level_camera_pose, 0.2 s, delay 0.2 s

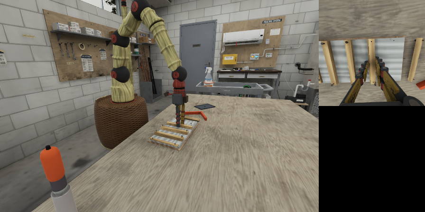R 105 344 771, 1 100 -1, 49 0 87, 21. Base. Camera 1141, -1 29 96, 100 3 0
R526586443501600499549500587021 B500500500

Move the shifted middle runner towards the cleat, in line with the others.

R526586443501600499549500587035
